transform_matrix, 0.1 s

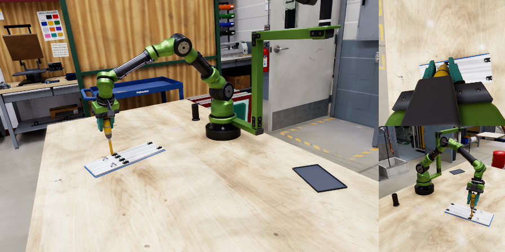R 526 -70 141, 10 -42 -90, -97 -24 0, 34. Camera 621 1013 473, -38 -86 -33, -90 43 -8
matrix: 0.211 -0.972 0.104 0.526 -0.877 -0.236 -0.419 -0.070 0.432 -0.003 -0.902 0.141; gripper: 0.034

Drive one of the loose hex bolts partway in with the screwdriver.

matrix: 0.212 -0.972 0.103 0.526 -0.878 -0.236 -0.417 -0.070 0.430 -0.002 -0.903 0.137; gripper: 0.000
